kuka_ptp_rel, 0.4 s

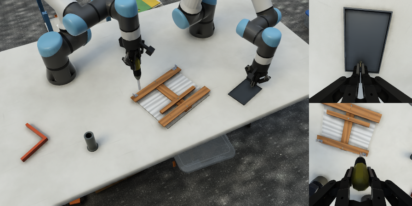R joints 24 -10 117 108 87 -11, 375 -123 233, 1 6 -100, 57 -82 -4, 33. L joints -14 16 122 138 90 98, 558 411 39, 0 0 -100, -93 -38 0, 2. Camera 1210 -422 1073, -56 26 -78, 43 90 -1

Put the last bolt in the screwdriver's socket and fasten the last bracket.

R: PTP_REL {A1 -0.92, A2 1.53, A3 0.67, A4 8.20, A5 -13.45, A6 0.23}
R: GRIP(22.2)
L: PTP_REL {A1 -0.53, A2 -7.32, A3 4.70, A4 -3.72, A5 -8.95, A6 -5.49}
L: GRIP(0.1)
